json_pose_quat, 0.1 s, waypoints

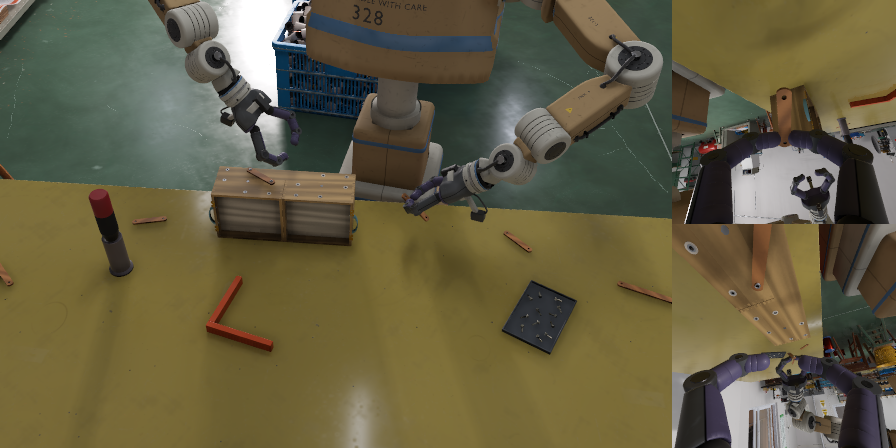R 400 -145 961, 0 66 -75, -97 17 15, 29, tips 0 -23 130, 0 23 131. L 394 94 882, -10 -76 -64, 97 -21 10, 7, tips 0 13 130, 0 -11 129. Base. Camera 1387 184 1781, -69 -17 -70, -25 97 1
{"right": {"position": [0.400, -0.145, 0.961], "rotation": [0.223, -0.581, 0.732, 0.277], "gripper": 0.029, "thumb": [0.000, -0.023, 0.130], "index": [0.000, 0.023, 0.131]}, "left": {"position": [0.394, 0.094, 0.882], "rotation": [0.299, 0.718, 0.552, -0.299], "gripper": 0.007, "thumb": [0.000, 0.013, 0.130], "index": [0.000, -0.011, 0.129]}, "base": [0.000, 0.000, 0.000]}

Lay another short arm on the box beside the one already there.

{"right": {"position": [0.401, -0.139, 0.966], "rotation": [0.243, -0.578, 0.720, 0.298], "gripper": 0.028, "thumb": [0.000, -0.021, 0.130], "index": [0.000, 0.022, 0.131]}, "left": {"position": [0.395, 0.089, 0.892], "rotation": [0.292, 0.724, 0.552, -0.293], "gripper": 0.000, "thumb": [0.000, 0.008, 0.127], "index": [0.000, -0.004, 0.126]}, "base": [0.000, 0.001, 0.001]}
